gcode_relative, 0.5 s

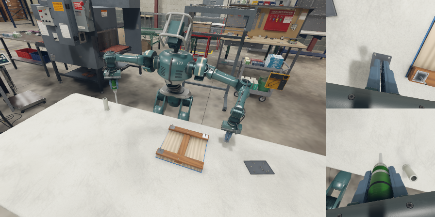R 400 -339 1058, 0 0 -100, 50 -87 0, 31. L 406 496 866, -1 -1 -100, 4 -100 1, 5. Base. Camera 1262 330 1595, -78 -26 -56, -34 94 4

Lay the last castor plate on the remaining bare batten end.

T1 G91 G1 X0.0 Y0.0 Z0.0 A0.0 B0.0 C0.0 S0.0
T2 G91 G1 X82.0 Y-51.4 Z1.3 A0.2 B-0.2 C34.4 S0.5
